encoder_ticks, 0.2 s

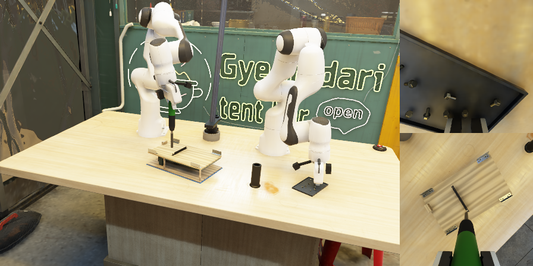R joints -21 -12 51 130 25 63 -115, 451 -71 311, -15 17 -97, 74 67 0, 30. L joints -18 22 -14 156 0 0 -122, 375 588 19, 0 10 -99, -100 1 1, 10. Camera 1814 463 717, -90 -27 -34, -29 96 3
1812,1908,2627,3526,2333,2770,737,30,1838,2295,1886,3826,2052,2042,656,10

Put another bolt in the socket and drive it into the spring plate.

1812,1907,2627,3525,2333,2772,737,0,1838,2296,1887,3826,2053,2041,657,10
